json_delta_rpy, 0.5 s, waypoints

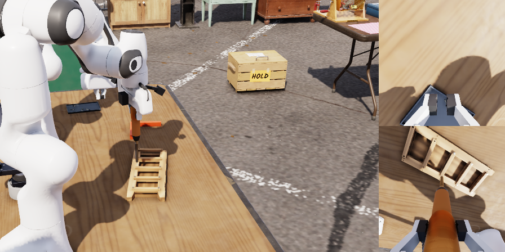R 384 19 243, 1 0 -100, 24 -97 0, 34. L 332 608 74, 1 -38 -92, -72 -65 26, 11. Camera 111 -1511 940, 26 86 -43, 96 -28 2

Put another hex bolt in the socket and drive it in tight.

{"right": {"position": {"x": 0.1, "y": 0.7, "z": 0.6}, "rotation": {"roll": 0.0, "pitch": 0.0, "yaw": 0.1}, "grip": 0.00}, "left": {"position": {"x": -96.9, "y": 65.6, "z": -24.1}, "rotation": {"roll": 20.4, "pitch": 1.0, "yaw": 14.3}}}
